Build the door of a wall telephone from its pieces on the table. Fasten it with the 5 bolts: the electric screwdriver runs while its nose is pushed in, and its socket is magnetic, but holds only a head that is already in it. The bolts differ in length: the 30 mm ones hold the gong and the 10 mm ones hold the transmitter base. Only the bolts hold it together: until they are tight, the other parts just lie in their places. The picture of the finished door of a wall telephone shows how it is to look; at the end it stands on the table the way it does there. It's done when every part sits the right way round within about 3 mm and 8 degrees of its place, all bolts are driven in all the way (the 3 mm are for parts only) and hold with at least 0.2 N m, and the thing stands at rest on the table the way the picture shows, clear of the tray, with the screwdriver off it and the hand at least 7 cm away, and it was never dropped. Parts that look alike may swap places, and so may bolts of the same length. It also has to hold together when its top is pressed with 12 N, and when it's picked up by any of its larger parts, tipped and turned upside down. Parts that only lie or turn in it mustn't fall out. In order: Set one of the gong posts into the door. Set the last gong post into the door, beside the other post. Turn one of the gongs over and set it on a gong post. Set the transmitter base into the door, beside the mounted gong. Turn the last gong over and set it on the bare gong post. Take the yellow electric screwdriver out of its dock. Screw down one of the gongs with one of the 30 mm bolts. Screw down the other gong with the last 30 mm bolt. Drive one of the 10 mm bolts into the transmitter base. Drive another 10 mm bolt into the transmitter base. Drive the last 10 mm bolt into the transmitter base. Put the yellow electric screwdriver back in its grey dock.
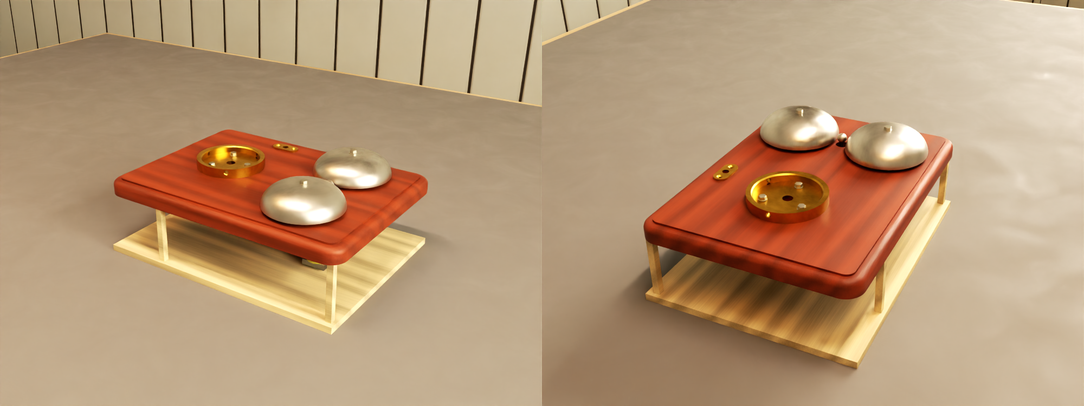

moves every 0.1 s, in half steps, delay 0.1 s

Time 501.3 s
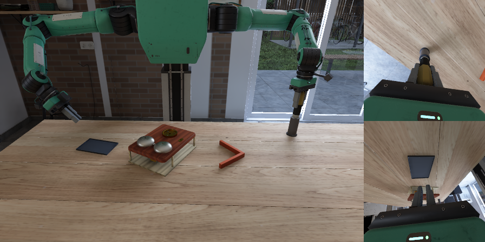C526 R392604469565576496505500600010e328517547 L630599492500600501413501451028e648514577

L499498502
hold
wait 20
L499498502500500500532
hold
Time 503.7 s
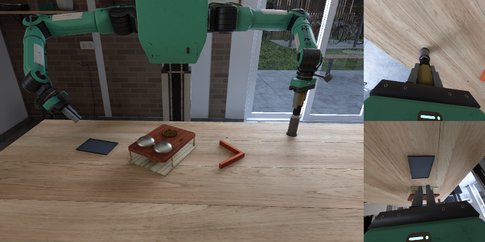C526 R391604469565576496505500600010e328517547 L630599492500600501413500451030e648514577

hold
hold
L499494502
L499480502e498508508
